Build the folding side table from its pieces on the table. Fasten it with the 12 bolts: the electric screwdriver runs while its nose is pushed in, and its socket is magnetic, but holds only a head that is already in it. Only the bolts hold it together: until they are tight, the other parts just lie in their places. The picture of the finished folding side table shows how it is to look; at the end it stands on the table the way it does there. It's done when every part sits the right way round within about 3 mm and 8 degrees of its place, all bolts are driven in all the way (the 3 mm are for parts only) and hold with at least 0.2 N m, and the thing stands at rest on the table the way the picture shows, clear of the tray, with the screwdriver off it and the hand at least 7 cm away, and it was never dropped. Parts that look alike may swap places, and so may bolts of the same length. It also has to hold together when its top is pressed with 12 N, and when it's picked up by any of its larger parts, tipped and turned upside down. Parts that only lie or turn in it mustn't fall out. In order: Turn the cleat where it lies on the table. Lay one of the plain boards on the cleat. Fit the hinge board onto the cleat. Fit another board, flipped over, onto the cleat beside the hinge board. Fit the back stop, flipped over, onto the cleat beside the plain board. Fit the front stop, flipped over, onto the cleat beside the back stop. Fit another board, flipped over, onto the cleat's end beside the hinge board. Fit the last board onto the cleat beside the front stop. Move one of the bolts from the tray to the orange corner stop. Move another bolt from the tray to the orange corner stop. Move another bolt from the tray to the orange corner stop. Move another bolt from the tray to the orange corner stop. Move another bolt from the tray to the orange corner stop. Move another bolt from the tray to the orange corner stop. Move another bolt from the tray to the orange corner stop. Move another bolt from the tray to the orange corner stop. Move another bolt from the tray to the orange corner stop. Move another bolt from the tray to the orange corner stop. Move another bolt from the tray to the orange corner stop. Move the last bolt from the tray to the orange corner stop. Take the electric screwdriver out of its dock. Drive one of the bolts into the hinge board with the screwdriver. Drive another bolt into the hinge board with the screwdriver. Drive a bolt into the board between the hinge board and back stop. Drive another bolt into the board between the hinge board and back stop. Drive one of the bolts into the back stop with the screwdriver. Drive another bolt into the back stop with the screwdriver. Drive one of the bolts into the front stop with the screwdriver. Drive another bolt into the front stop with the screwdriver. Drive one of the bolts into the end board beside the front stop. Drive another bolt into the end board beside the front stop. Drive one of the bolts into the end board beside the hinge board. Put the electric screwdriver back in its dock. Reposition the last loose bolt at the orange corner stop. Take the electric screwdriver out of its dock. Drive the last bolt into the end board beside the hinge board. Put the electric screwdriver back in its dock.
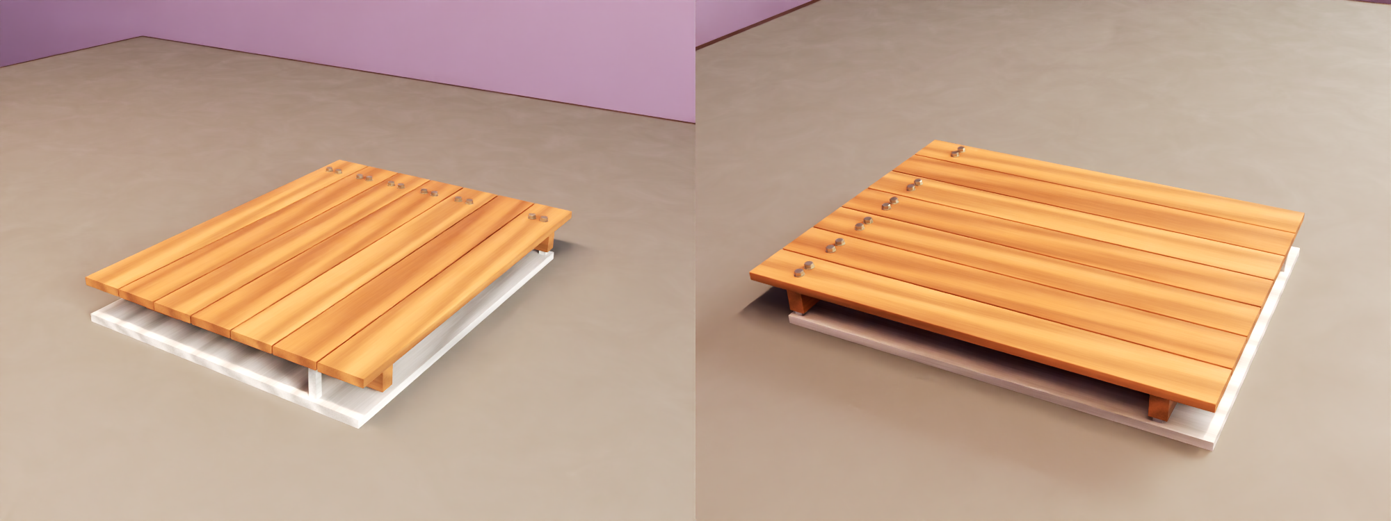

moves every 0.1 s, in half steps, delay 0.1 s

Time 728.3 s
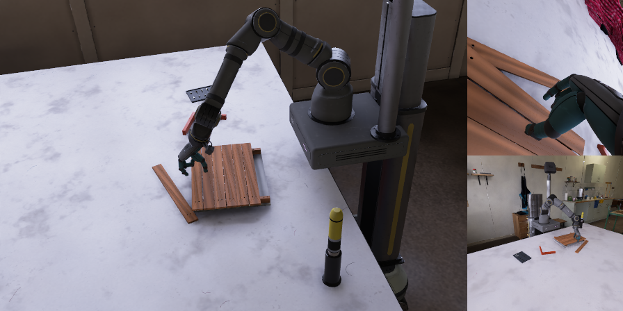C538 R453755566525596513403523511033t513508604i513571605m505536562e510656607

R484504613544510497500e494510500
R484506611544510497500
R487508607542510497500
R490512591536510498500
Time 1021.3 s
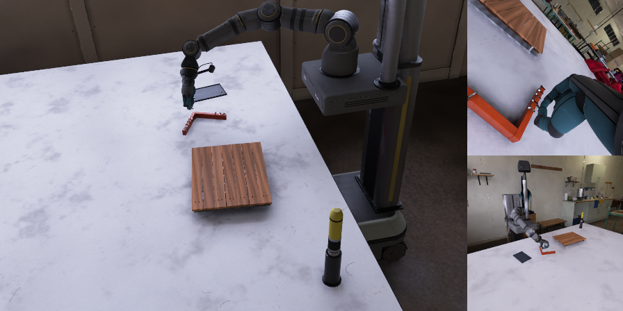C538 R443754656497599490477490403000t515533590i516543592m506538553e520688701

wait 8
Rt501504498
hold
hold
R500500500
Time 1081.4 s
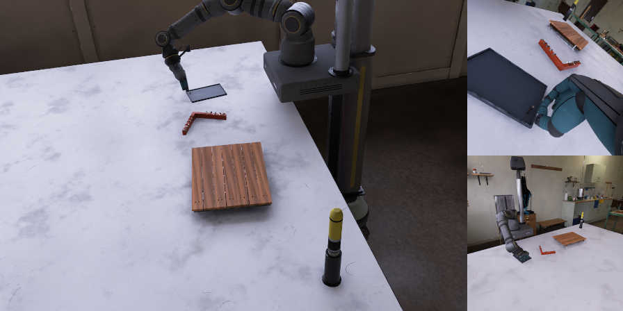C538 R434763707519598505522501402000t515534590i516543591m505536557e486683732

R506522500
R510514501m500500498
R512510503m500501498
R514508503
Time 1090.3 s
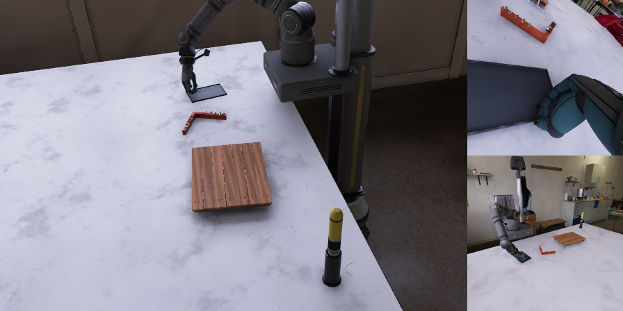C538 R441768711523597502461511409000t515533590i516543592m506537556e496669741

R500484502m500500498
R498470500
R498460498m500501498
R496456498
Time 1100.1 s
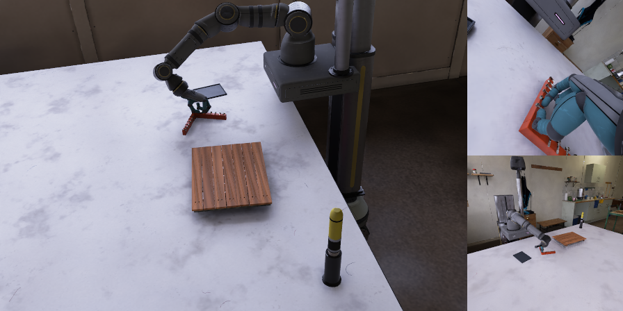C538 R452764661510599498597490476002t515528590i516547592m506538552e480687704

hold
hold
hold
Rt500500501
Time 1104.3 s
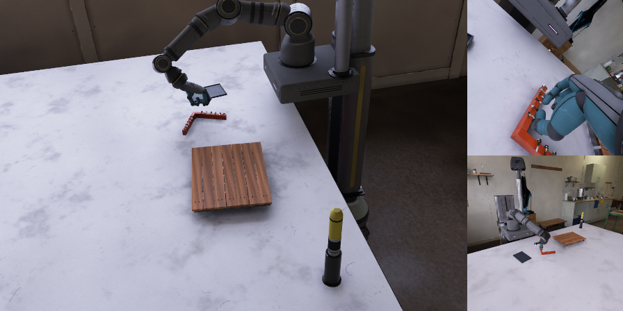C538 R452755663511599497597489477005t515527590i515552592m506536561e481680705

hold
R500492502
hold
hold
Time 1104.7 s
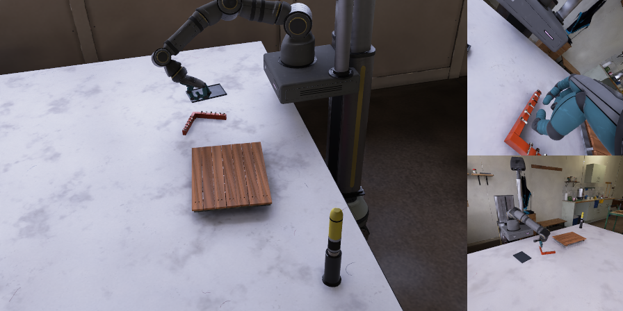C538 R452750663511599497597489477004t515527590i515552592m506536562e482677706

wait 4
B500501500
B498504500
B495509500
B492514500
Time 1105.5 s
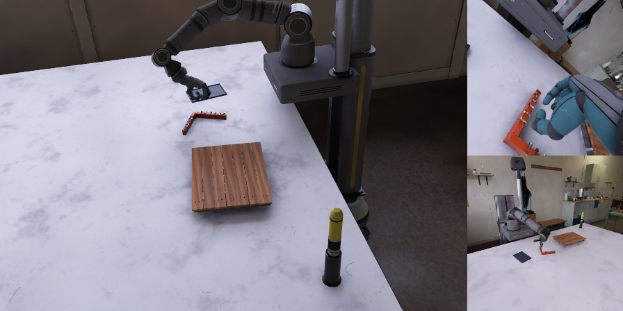C538 R453750662511599497597489477004t515527590i515552592m506536562e482677705

B489520500
R500498500 B486525500
B484530500
B481535500
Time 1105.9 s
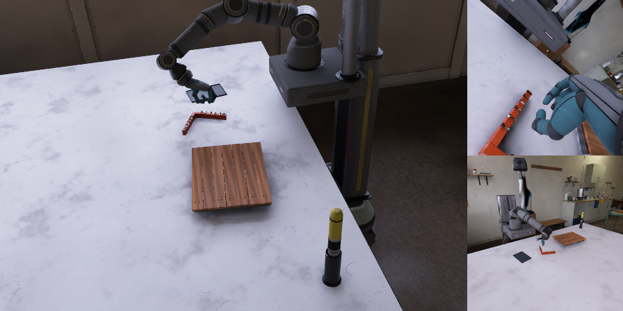C538 R459750655511599497597489477004t515527590i515552592m506536562e488677699

B479540500
B476544500
B474548500
B472552500
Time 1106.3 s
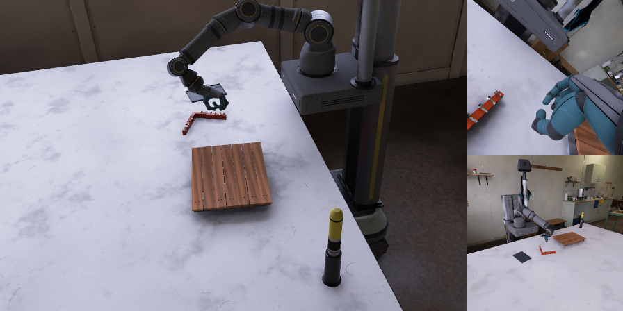C538 R472750638511599497597489477004t515527590i515552592m506536562e502677681

B470556500
B468559500
B466562500
B465564500
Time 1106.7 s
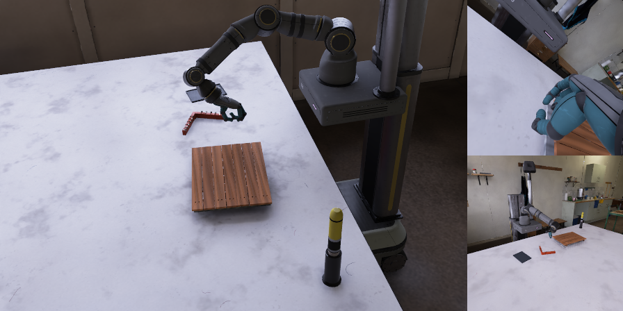C538 R486750620511599497597489477004t515527590i515552592m506536562e514677666

B464566500
B463568500
B463570500
B462571500
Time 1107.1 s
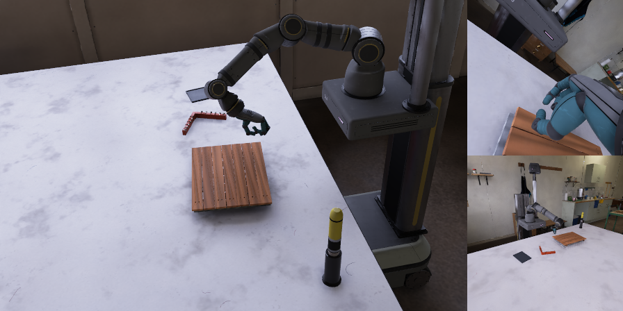C538 R508750594511599497597489477004t515527590i515552592m506536562e538677636

B462571500
B461570499
B462570499
B462570500
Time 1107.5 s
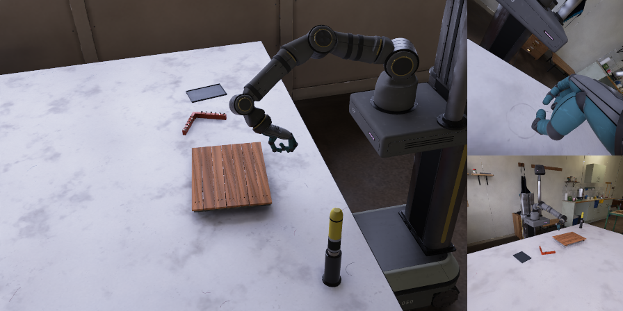C538 R528750569511599497597489477004t515527590i515552592m506536562e558677611

B463569500
B464567500
B465565500
B466563500
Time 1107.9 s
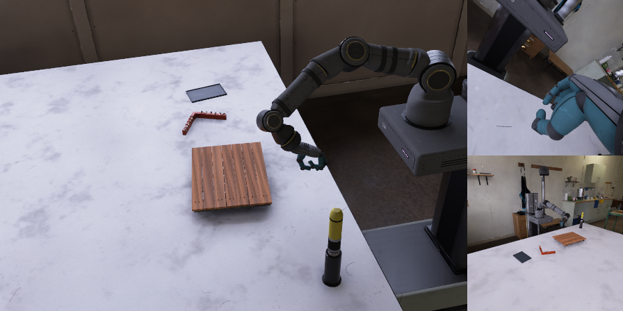C538 R548750545511599497597489477004t515527590i515552592m506536562e578677587

B467560500
B469557500
B471554500
B473550500
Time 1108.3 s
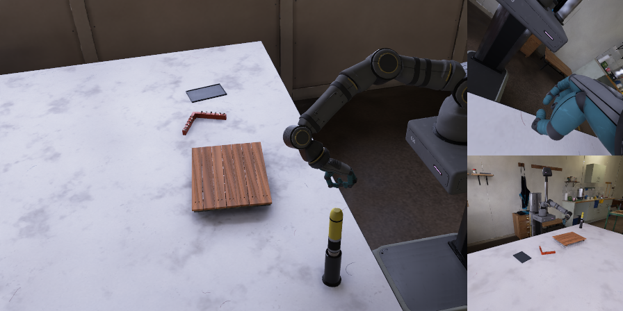C538 R562750526511599497597489477004t515527590i515552592m506536562e591677572

B475546500
B478541500
B480537500
B483532500
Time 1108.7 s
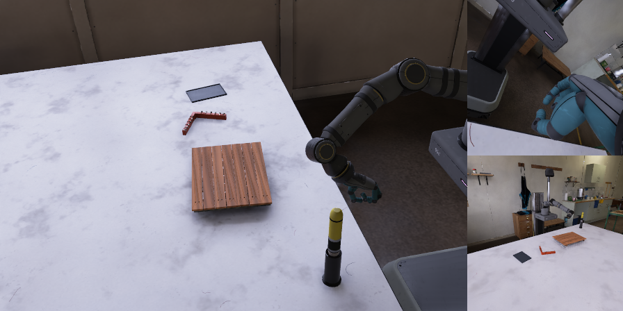C538 R576750509511599497597489477004t515527590i515552592m506536562e606677552

B485527500
B488522500
B491517500
B494511500
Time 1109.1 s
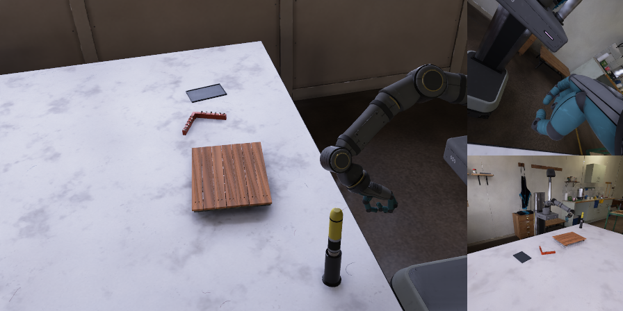C538 R583750500511599497597489477004t515527590i515552592m506536562e613677543

B497506500
hold
hold
hold
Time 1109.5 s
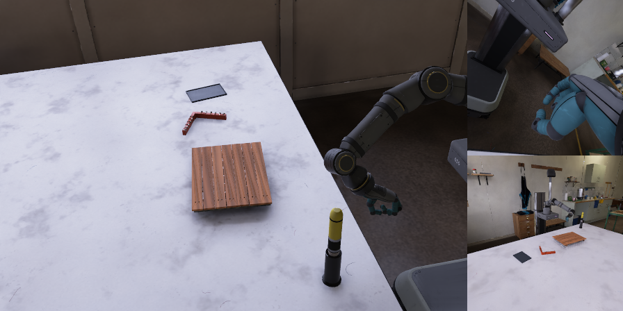C538 R584750499511599497597489477004t515527590i515552592m506536562e614677542

hold
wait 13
R502496498500502504500
R504492494499506508500
R507488487497514516500
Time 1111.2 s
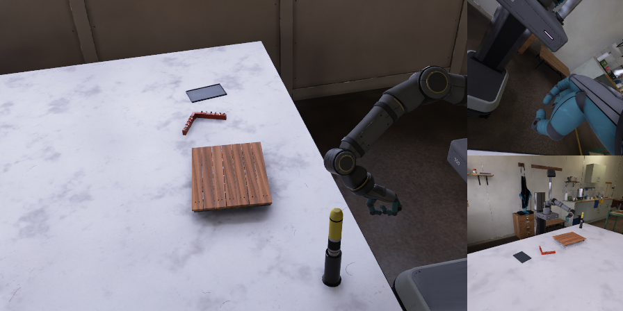C538 R584750499509600497597490476004t515527590i515552592m506536562e615676542

R509482479496522522500
R510482473494528528500
R512480469492532533500
R510482471492536533500
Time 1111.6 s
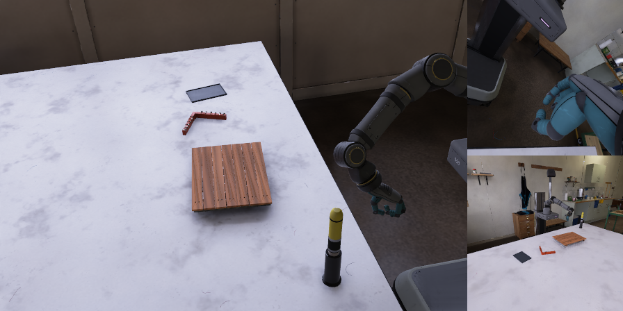C538 R585748496498600495594500466004t515527590i515552592m506536562e617670545

R508482471490536533500
R506482472490536531500
R502482472490536531500
R498482468490538531500
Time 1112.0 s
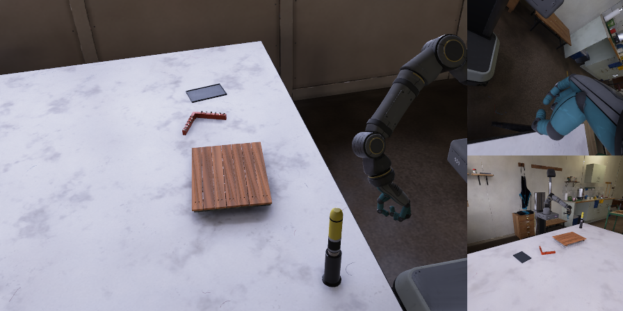C538 R586745490477597493583516447004t515527590i515552592m506536562e624657550

R494482468490538531500
R490484465490538529500
R488484465488538529500
R483486463488538529500
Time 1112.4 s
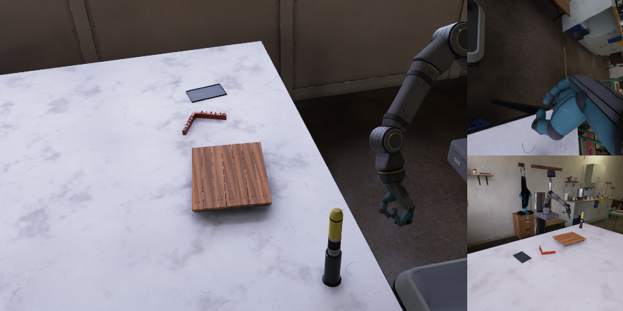C538 R584743486462592494569524432004t515527590i515552592m506536562e629652551

R481488463488538529500
R479488459488538531500
R477488457486538531500
R477488455486538531500
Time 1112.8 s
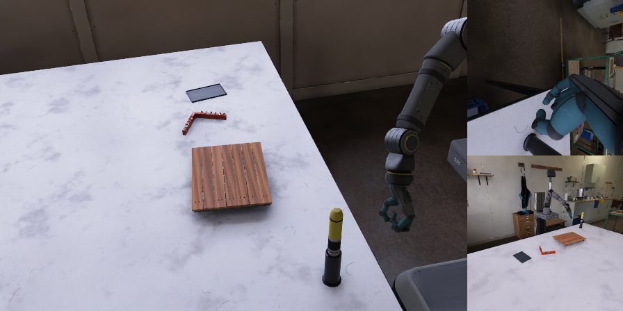C538 R581741480448585498550529418004t515527590i515552592m506536562e633647548

R475488456486538529500
R471486456486538531500
R469486454484536531500
R467484452484536531500
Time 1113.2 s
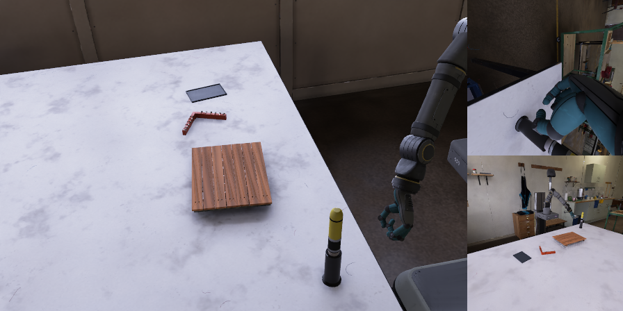C538 R576739473435576505527529408004t515527590i515552592m506536562e637643539

R467484452484536531500
R467484450484536531500
R465484450484536533500
R462486448484534533500
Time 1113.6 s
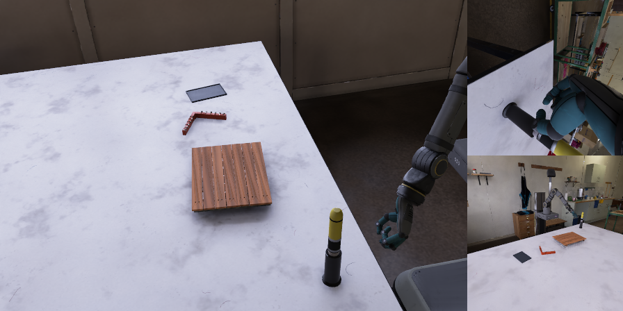C538 R570736465424564513502522403004t515527590i515552592m506536562e643643521

R460486449484534535500
R460488449484534535500
R463488452484534533500
R469492460486528529500e504540444
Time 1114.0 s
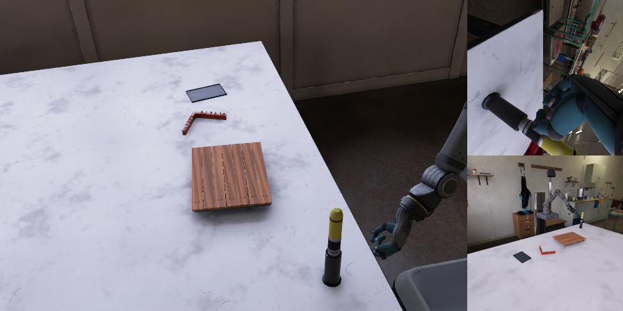C538 R564734457417551523481512403004t515527590i515552592m506536562e647648508

R476494470490522523500
R485496481493514515500
hold
hold
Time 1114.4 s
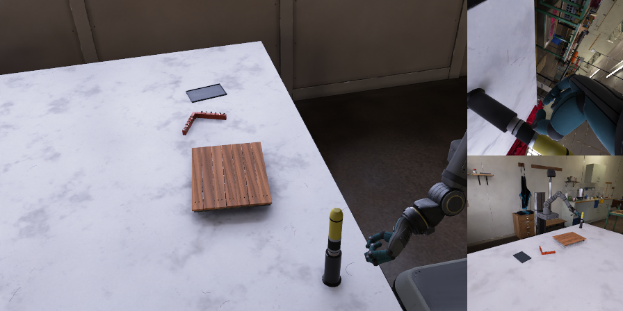C538 R561733453415544529470505405004t515527590i515552592m506536562e647652503

hold
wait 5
Rt501500500
Rt514507502i500504499m499502505
Rt531520498i502508498m499508516
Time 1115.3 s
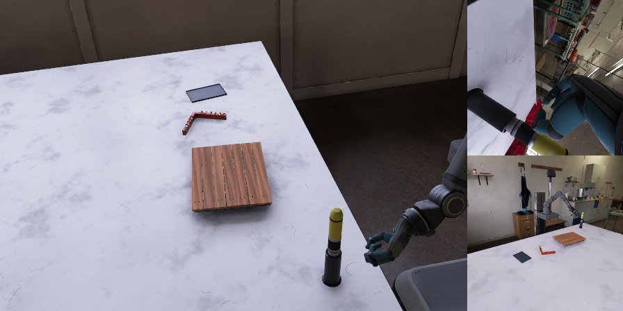C538 R560733453415544529470505405004t518528591i515553591m505536563e647652503

Rt537534489i503510497m499518524
Rt527542477i503511497m499529523
Rt510535477i503508498m499523514
Rt501521484m500514507
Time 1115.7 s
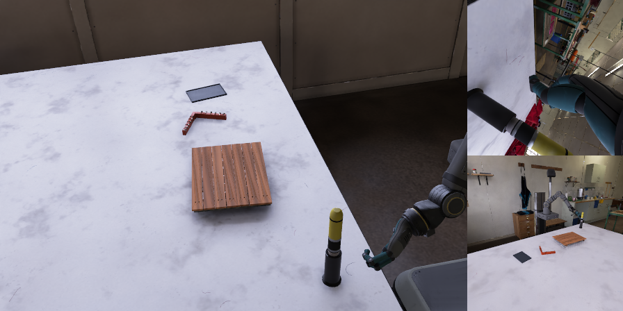C538 R560733453415544529470505405000t559569574i519565588m504562591e647652503

Rt497510493i501502500m500508503
Rt497505498
hold
hold
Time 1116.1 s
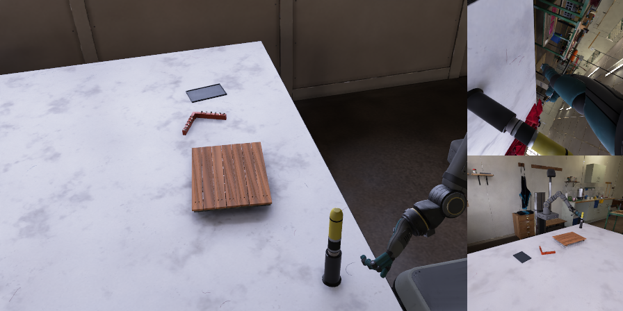C538 R560733453415544529470505405000t555580567i520567588m504570594e647652503

Rm500501500
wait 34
R494500504
R486500507
R471500512500500502500
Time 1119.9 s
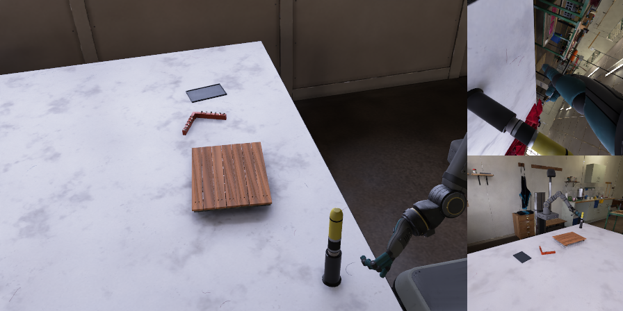C538 R560733453415544529470505405000t554581567i520567588m504571594e646652503

R453498517
R440498524498500504500
R432496529
R430498531
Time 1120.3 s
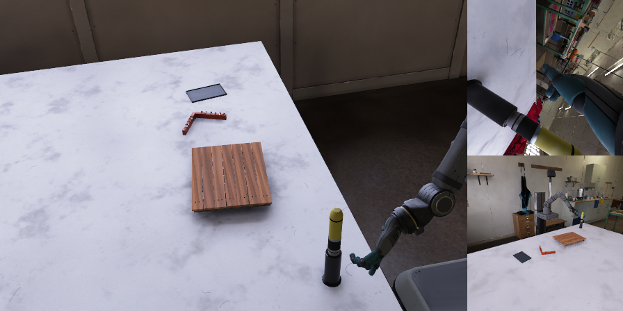C538 R553733456414543529470504405000t554581567i520567588m504571594e644654503

R432500531
R436502530
R444502530
R456500529
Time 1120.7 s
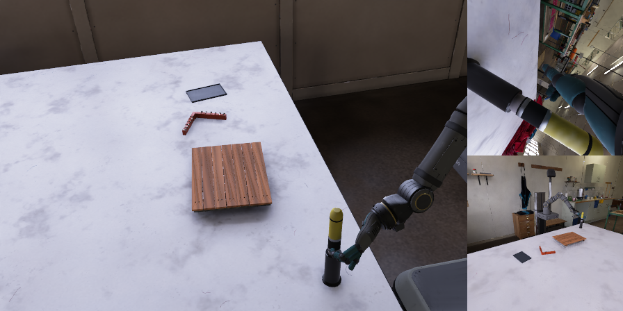C538 R542733460414542529470504405000t554581567i520567588m504571594e638657505

R470500528
R482498527
R492498527
R498498524
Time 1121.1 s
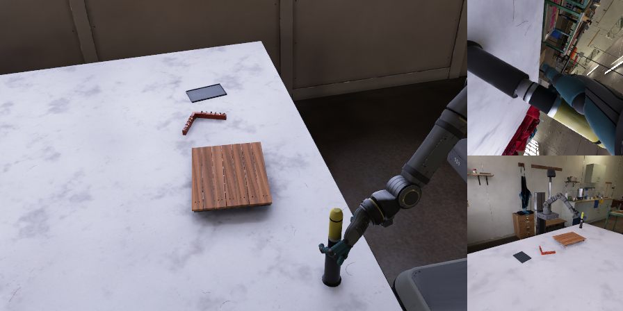C538 R538733465414542529470504405000t554581567i520567588m504571594e635658508

R500498522
R499500518
R499498514
R499498510
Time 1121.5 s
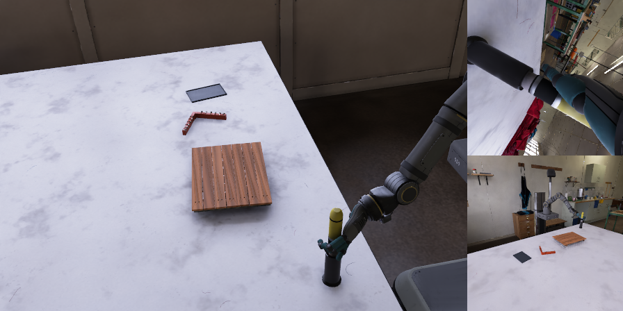C538 R538733467414542529470504405000t554581567i520567588m504571594e635657509

hold
hold
hold
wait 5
Ri499491496m500490495
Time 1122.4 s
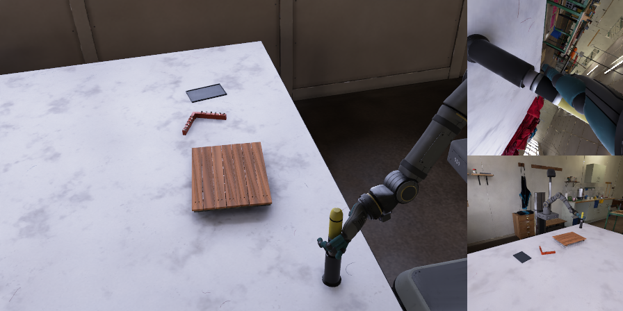C538 R538733468414542529470504405000t554581567i520567588m504571594e635657510

Ri499489494m500488493
Ri500490494m500489493
Ri500502501m500490492
Rm500491491
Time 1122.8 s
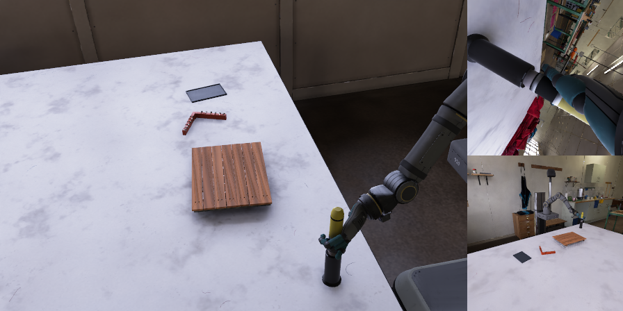C538 R538733468414542529470504405000t554581567i519559584m504557585e635657510

Rm500492491
Rm501494491
Ri500497498m501499499
Ri500495497m501498498
